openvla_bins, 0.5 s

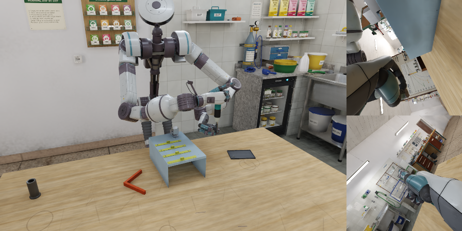R 291 -129 1289, 62 -29 73, 79 20 -58, 0, tips 84 118 98, 32 49 81, 7 49 83. L 244 99 1305, 69 36 -62, 70 -13 70, 0, tips 26 -50 133, 28 -64 135, 9 -55 81. Base. Camera 752, -1 -93 -37

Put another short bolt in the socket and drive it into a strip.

127 122 125 128 128 128 0 128 128 128 128 128 128 128 128 128 128 128 128 128 128 128 0 128 128 128 128 128 128 128 128 128 128 128 128
